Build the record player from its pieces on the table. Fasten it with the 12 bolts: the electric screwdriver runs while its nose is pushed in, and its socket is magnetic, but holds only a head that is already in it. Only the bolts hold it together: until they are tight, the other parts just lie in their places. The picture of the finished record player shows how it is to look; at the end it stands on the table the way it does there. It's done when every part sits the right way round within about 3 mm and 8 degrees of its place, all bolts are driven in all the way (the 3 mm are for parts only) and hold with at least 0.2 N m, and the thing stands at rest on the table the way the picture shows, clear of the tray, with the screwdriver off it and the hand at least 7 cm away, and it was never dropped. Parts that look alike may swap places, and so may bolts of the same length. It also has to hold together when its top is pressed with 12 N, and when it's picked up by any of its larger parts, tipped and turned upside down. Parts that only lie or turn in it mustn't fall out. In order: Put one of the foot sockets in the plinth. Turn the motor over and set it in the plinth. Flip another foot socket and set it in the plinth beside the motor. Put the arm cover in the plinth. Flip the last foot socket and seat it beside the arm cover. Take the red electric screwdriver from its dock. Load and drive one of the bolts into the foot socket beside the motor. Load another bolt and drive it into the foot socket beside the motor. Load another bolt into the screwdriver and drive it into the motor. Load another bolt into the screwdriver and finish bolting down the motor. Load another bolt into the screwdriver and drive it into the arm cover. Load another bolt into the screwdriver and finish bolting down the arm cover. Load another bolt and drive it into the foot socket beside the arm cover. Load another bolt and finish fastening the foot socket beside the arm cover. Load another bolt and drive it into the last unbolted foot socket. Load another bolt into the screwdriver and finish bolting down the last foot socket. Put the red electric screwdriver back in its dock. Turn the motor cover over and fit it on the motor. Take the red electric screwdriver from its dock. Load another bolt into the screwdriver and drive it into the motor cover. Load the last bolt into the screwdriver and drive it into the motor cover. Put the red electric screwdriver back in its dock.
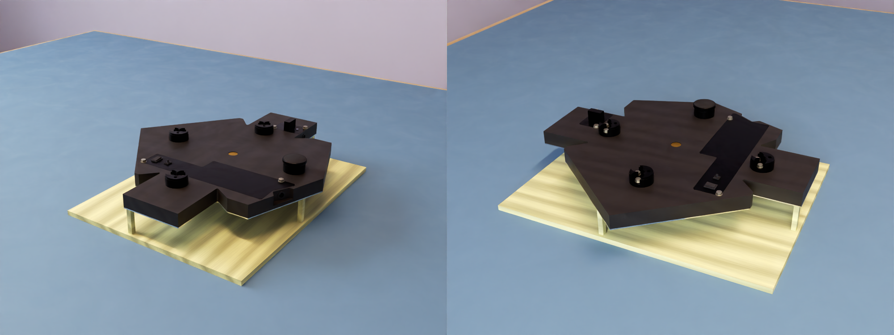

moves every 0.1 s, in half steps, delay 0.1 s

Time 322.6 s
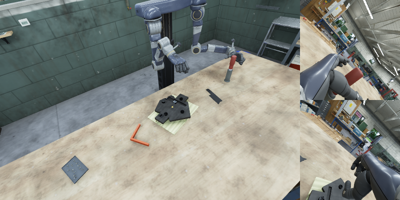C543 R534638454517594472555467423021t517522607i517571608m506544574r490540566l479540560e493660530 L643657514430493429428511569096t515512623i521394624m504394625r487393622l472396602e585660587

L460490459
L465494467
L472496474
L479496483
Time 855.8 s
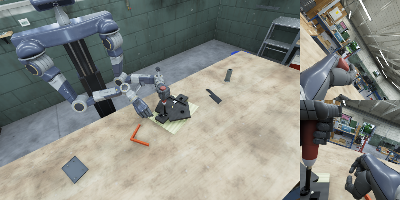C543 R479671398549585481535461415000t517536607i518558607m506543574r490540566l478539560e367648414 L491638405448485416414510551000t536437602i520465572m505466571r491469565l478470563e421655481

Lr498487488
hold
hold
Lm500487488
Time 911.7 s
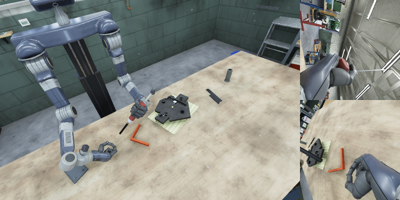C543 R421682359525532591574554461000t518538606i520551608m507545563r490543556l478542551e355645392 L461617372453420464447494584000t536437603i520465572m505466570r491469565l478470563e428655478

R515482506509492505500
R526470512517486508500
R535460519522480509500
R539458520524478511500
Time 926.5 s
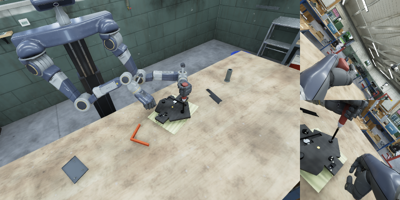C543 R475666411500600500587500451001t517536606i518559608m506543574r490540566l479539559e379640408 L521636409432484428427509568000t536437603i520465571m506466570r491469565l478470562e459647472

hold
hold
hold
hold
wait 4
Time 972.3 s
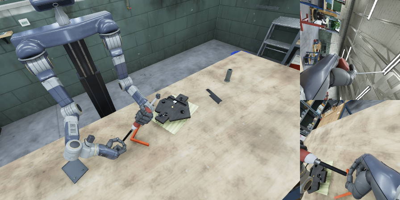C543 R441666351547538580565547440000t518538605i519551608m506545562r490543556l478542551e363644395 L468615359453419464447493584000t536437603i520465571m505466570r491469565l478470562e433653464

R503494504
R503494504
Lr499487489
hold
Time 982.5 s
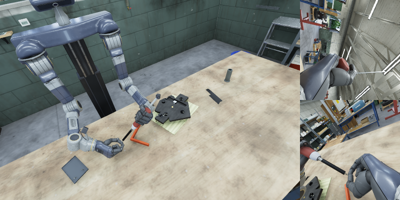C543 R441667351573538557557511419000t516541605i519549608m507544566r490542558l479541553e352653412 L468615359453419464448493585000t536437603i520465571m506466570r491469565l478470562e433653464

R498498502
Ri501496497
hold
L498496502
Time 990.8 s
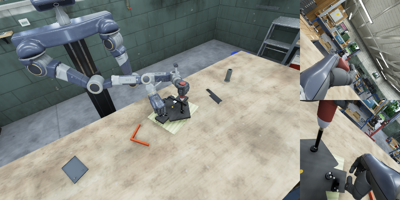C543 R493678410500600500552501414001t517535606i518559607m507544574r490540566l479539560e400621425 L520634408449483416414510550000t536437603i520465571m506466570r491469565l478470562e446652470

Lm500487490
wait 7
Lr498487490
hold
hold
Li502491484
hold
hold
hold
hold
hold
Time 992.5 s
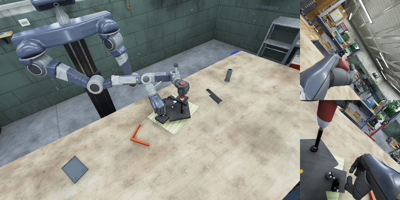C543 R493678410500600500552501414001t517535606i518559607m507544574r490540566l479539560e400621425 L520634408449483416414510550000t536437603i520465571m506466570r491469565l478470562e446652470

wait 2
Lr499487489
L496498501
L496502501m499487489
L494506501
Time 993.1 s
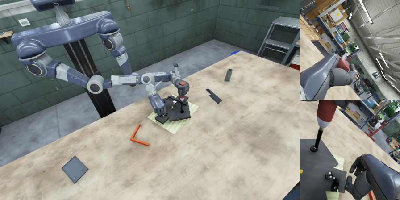C543 R493678410500600500552501414001t517535606i518559607m507544574r490540566l479539560e400621425 L520635408449483416414510550000t536437603i520465571m506466570r491469565l478470562e446652470

L494506501
L494506501m500487489
L496506501
L496504501502500500500i501491485
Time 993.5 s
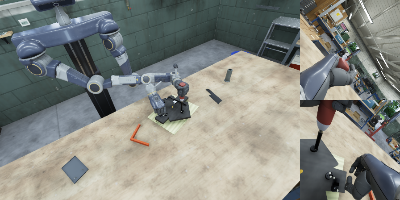C543 R493678410500600500552501414001t517535606i518559607m507544574r490540566l479539560e400621425 L519637408449483416414510550000t536437603i520465571m505466570r491469565l478470562e446652470

hold
L496496501
hold
hold
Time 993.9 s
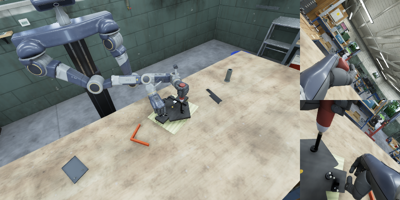C543 R493678410500600500552501414001t517535606i518559607m507544574r490540566l479539560e400621425 L519637408449484416414509551000t536437603i520465571m505466570r491469565l478470562e446652470

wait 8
L498496498
hold
hold
Lr498487490
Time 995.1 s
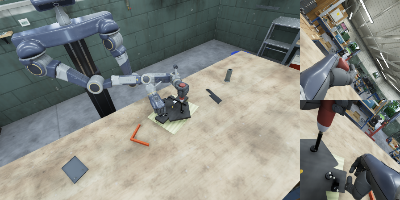C543 R493678410500600500552501414001t517535606i518559607m507544574r490540566l479539560e400621425 L519637407449484416414509551000t536437603i520465571m506466570r491469565l478470562e446652470

hold
Lm500487490
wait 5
L496498501
L496500501
L496502501
Lr499487489
L496498503m500487489
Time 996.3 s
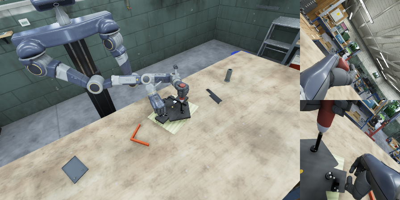C543 R493678410500600500552501414001t517535606i518559607m507544574r490540566l479539560e400621425 L519638407449484416414509551000t536437603i520465571m506466570r491469565l478470562e446652470

hold
L496498501
Ll499491485
hold
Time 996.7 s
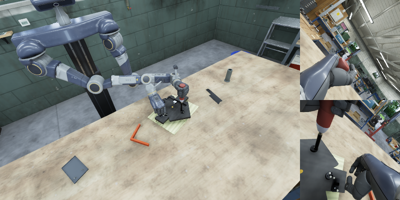C543 R493678410500600500552501414001t517535606i518559607m507544574r490540566l479539560e400621425 L519638407449484416414510551000t536437603i520465571m506466570r491469565l478470562e446652470

hold
hold
Ll500491485
hold
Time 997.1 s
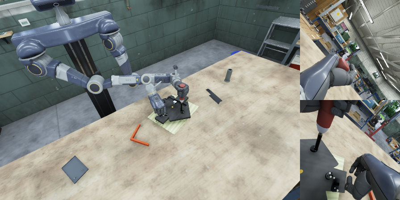C543 R493678410500600500552501414001t517535606i518559607m507544574r490540566l479539560e400621425 L519638407449484416414509551000t536437603i520465571m506466570r491469565l478470562e446652470

hold
hold
Ll501491484
hold
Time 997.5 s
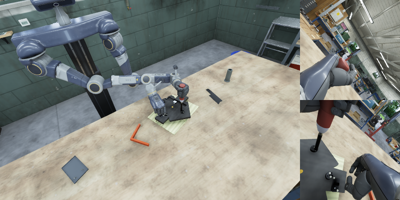C543 R493678410500600500552501414001t517535606i518559607m507544574r490540566l479539560e400621425 L519638407449484416414509551000t536437603i520465571m506466570r491469565l478470562e446652470

L496498503
L496500503
L496500501
L496500501
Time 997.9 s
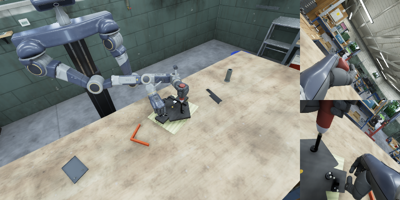C543 R493678410500600500552501414001t517535606i518559607m507544574r490540566l479539560e400621425 L519639407449484416414510551000t536437603i520465571m506466570r491469565l478470562e446652470

L496502501500500500500
L496500499m499487490
L497500496r498487490
L498500500
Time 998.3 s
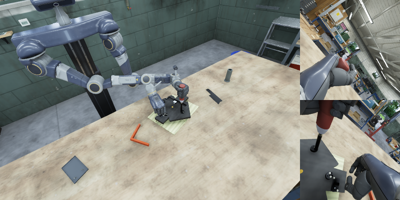C543 R493678410500600500552500414001t517535606i518559607m507544574r490540566l479539560e400621425 L519639407449483416414510551000t536437603i520465571m505466570r491469565l478470562e446652470

L498500502
L499500504
R496498501 L496498503r499487490l500491485
L494498501
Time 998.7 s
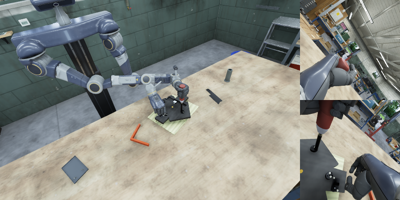C543 R493678410500600500552501414001t517535606i518559607m507544574r490540566l479539560e400621425 L519639407448483416414510551000t536437603i520465571m505466570r491469565l478470562e446652470

L494498499
L496498499
L498498498m500487489
hold
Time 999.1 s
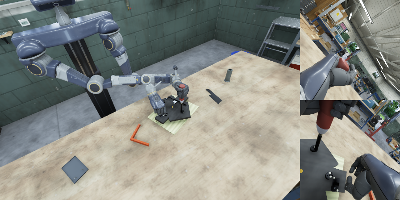C543 R493678410500600500552501414001t517535606i518559607m507544574r490540566l479539560e400621425 L519639407448484416414510551000t536437603i520465571m505466570r491469565l478470562e446652470

L496498503
L496498503
hold
hold
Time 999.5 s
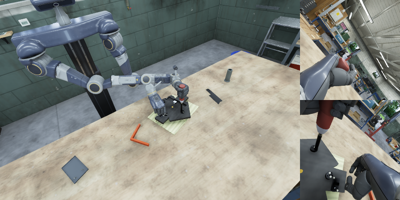C543 R493678410500600500552501414001t517535606i518559607m507544574r490540566l479539560e400621425 L519639407448484416414510551000t536437603i520465571m505466570r491469565l478470562e446652470

hold
hold
hold
hold
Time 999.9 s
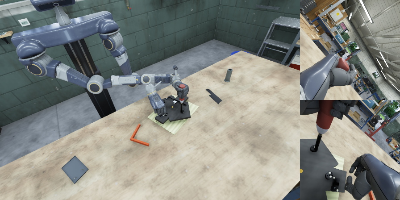C543 R493678410500600500552501414001t517535606i518559607m507544574r490540566l479539560e400621425 L519639407448484416414510551000t536437603i520465571m505466570r491469565l478470562e446652470

hold
Lr498487489
hold
Ll501491485
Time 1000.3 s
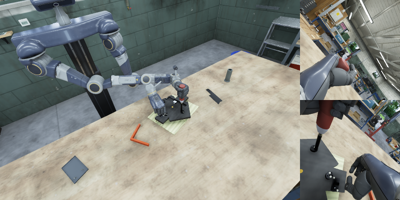C543 R493678410500600500552501414001t517535606i518559607m507544574r490540566l479539560e400621425 L519639407448484416414510551000t536437603i520465571m505466570r491469565l478470562e446652470

L496502501
L496504501
L498506500498500502500
L498508500
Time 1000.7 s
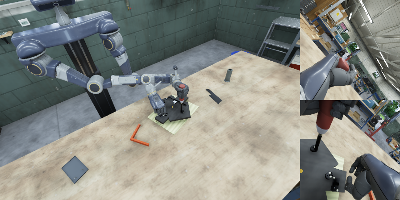C543 R493678410500600500552500414001t517535606i518559607m507544574r490540566l479539560e400621425 L519640407448484416414510551000t536437603i520465571m505466570r491469565l479470562e446652470

hold
L496506501m500487490
L498506500
L498508500
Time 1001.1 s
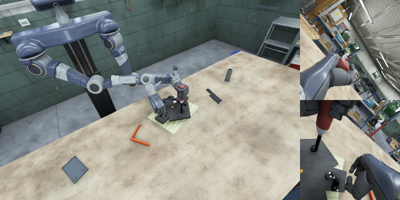C543 R493678410500600500552500414001t517535606i518559607m507544574r490540566l479539560e400621425 L519640407448484416414510551000t536437603i520465571m506466570r491469565l479470562e446652470

Li501491484r499487490
Ll500491485
hold
hold
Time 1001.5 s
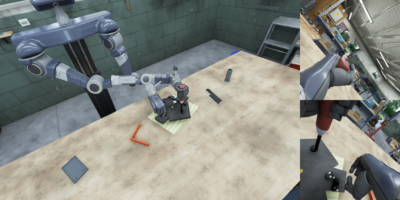C543 R493678410500600500552500414001t517535606i518559607m507544574r490540566l479539560e400621425 L519640407448484416414510551000t536437603i519465571m506466570r491469565l478470562e446652470

hold
hold
L496506501m500487489
hold
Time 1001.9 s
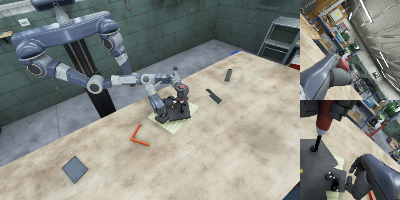C543 R493678410500600500552500414001t517535606i518559607m507544574r490540566l479539560e400621425 L519640407448484416414510551000t536437603i519465571m506466570r491469565l478470562e446652470

L498506500
hold
L498506500
hold
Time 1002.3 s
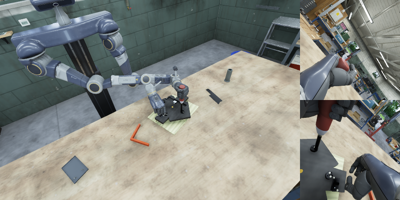C543 R493678410500600500552500414001t517535606i518559607m507544574r490540566l479539560e400621425 L519641407448484416414510551000t536437603i519465571m506466570r491469565l478470562e446652470

Lr498487489
hold
L498508500
hold
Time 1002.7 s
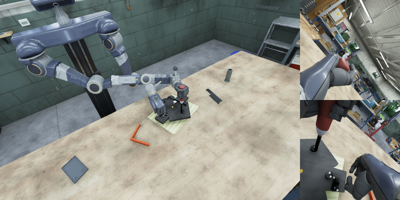C543 R493678410500600500552500414001t517535606i518559607m507544574r490540566l479539560e400621425 L519641407448484416414510551000t536437603i519465571m506466570r491469565l478470562e446652470

hold
hold
hold
hold
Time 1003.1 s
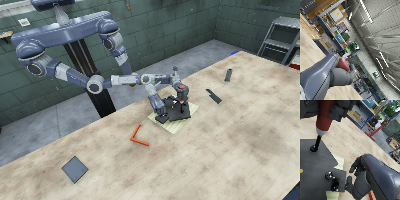C543 R493678410500600500552500414001t517535606i518559607m507544574r490540566l479539560e400621425 L519641407448484416414510551000t536437603i519465571m506466570r491469565l478470562e446652470

hold
L496508501
hold
hold
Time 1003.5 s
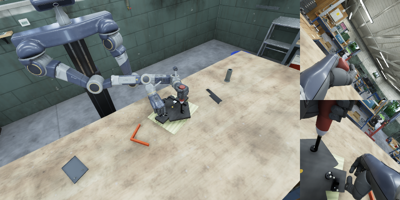C543 R493678410500600500552500414001t517535606i518559607m507544574r490540566l479539560e400621425 L519641407448484416414510551000t536437603i519465571m506466570r491469565l478470562e446652470

Li502491485
hold
Lm499487490
hold
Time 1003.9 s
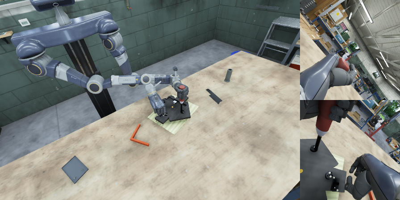C543 R493678410500600500552500414001t517535606i518559607m507544574r490540566l479539560e400621425 L519641407448484416414510551000t536437603i520465571m506466570r491469565l478470562e446652470

hold
hold
hold
L498508502m500487489
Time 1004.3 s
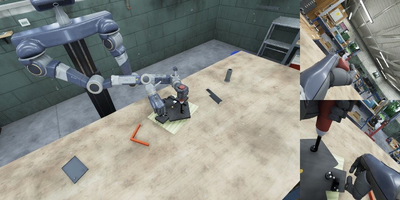C543 R493678410500600500552500414001t517535606i518559607m507544574r490540566l479539560e400621425 L519641407448484416414510551000t536437603i520465571m505466570r491469565l478470562e446652470

Lr499487490
hold
hold
L498506500499500504500
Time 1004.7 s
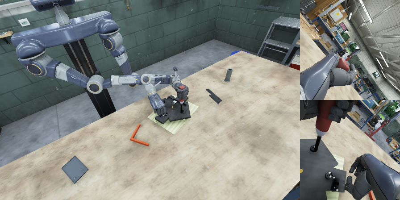C543 R493678410500600500552500414001t517535606i518559607m507544574r490540566l479539560e400621425 L519641407448484416414510551000t536437603i520465571m505466570r491469565l478470562e446652470

Li501491484
L496508501
hold
hold
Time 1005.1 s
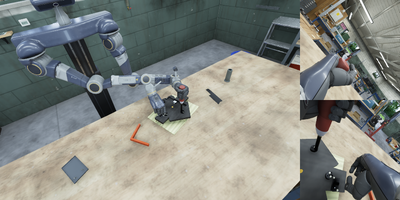C543 R493678410500600500552500414001t517535606i518559607m507544574r490540566l479539560e400621425 L519641407448484416414510551000t536437603i520465571m505466570r491469565l478470562e446652470

hold
Lr498487489
hold
hold
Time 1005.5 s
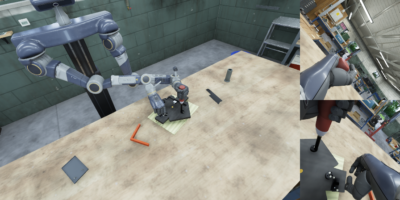C543 R493678410500600500552500414001t517535606i518559607m507544574r490540566l479539560e400621425 L519641407448484416414510551000t536437603i520465571m505466570r491469565l478470562e446652470

hold
hold
hold
hold
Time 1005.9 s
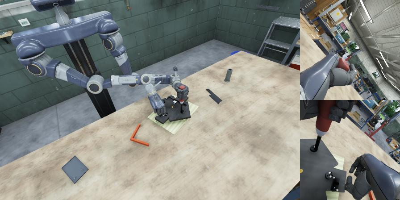C543 R493678410500600500552500414001t517535606i518559607m507544574r490540566l479539560e400621425 L519641407448484416414510551000t536437603i520465571m505466570r491469565l478470562e446652470

hold
hold
hold
hold
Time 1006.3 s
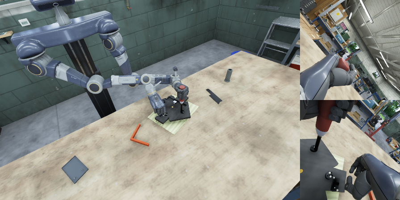C543 R493678410500600500552500414001t517535606i518559607m507544574r490540566l479539560e400621425 L519641407448484416414510551000t536437603i520465571m505466570r491469565l478470562e446652470

hold
hold
hold
hold
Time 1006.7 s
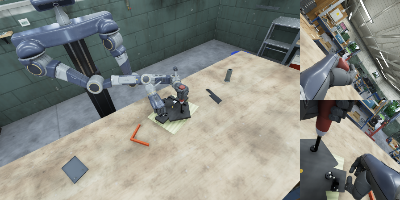C543 R493678410500600500552500414001t517535606i518559607m507544574r490540566l479539560e400621425 L519641407448484416414510551000t536437603i520465571m505466570r491469565l478470562e446652470

hold
Lr499487489
hold
hold
